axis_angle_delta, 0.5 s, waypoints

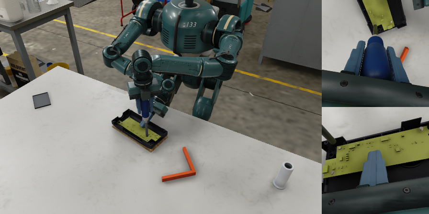R 493 29 44, 83 -14 -53, -17 -99 0, 0. L 550 86 201, -1 1 -100, -71 71 1, 34. Base. Camera 1180 531 854, -66 -39 -64, -51 86 0

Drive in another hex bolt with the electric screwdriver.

right position: 0.0 -0.1 -0.3; rotation: -0.11 0.99 0.01 0.5; gripper: 0.0
left position: -2.8 -5.5 2.9; rotation: 0.00 0.00 -1.00 11.4; gripper: 0.0
